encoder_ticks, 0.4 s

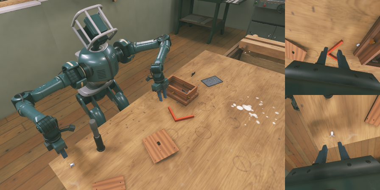R joints 121 82 -113 88 -86 99 -83, 404 -526 132, 0 0 -100, 100 -3 0, 35. L joints 110 33 -106 100 -88 76 64, 510 120 121, 26 -1 -97, 4 100 0, 31. Torso joints 255. Base. Camera 1055 -593 905, -55 53 -65, 72 69 -5
3430,2981,762,3048,1069,3169,1107,35,3296,2421,841,3185,1043,2909,2779,31,255,0,0,2048

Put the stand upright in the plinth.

3327,3000,729,3071,1051,3030,1242,35,3296,2421,841,3186,1043,2909,2779,31,255,0,0,2048
